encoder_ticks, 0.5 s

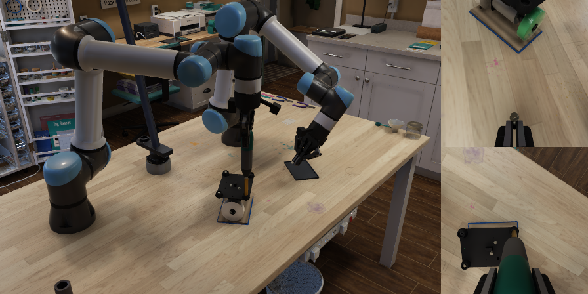R joints 27 11 83 94 90 -4, 505 -38 314, 0 0 -100, 53 -85 0, 35. L joints -10 11 113 100 65 62, 499 259 120, -30 -48 -83, -95 26 19, 3. Camera 1244 -912 855, -62 64 -45, 72 69 -2
2360,2170,2994,3118,3071,1999,35,1935,2172,3338,3182,2790,2756,3

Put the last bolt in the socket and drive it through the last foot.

2360,2170,3002,3127,3072,2000,25,1951,2268,3227,2969,2680,2535,0
